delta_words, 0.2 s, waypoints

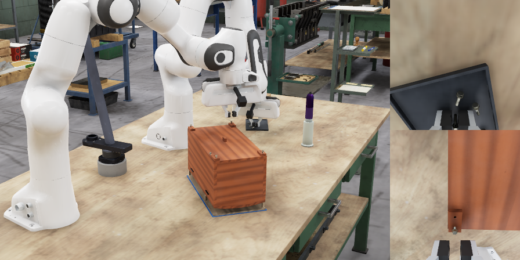R 118 543 1807, 0 100 0, -96 0 -28, 11. L 254 740 2305, 0 100 0, -93 0 36, 6. Camera 757, 0 32 95, 100 1 0

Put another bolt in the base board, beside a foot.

L down 1 open 2
